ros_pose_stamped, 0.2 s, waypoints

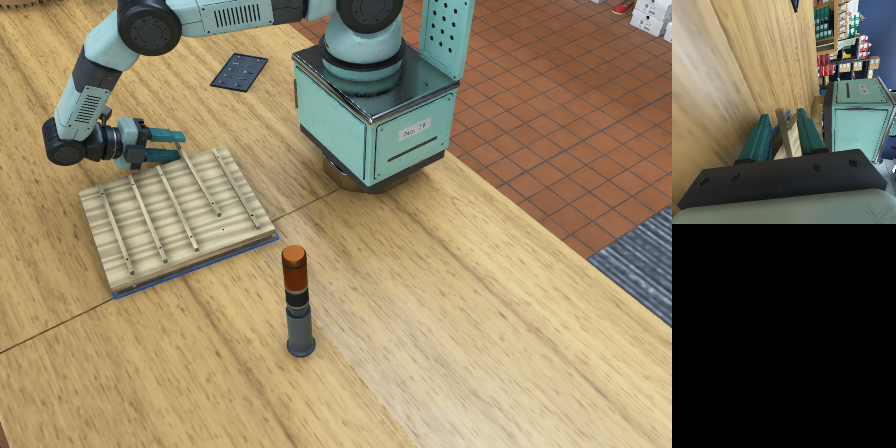R 326 -245 37, -91 12 -41, -40 5 91, 36. Camera 645 818 912, -39 -57 -73, -82 57 -1
pose: {position: {x: 0.3256, y: -0.2454, z: 0.0370}, orientation: {x: 0.551, y: -0.632, z: -0.411, w: 0.358}}
gripper: {position: 0.0362}

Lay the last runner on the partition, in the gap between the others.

pose: {position: {x: 0.3257, y: -0.2454, z: 0.0371}, orientation: {x: 0.551, y: -0.632, z: -0.411, w: 0.358}}
gripper: {position: 0.0239}
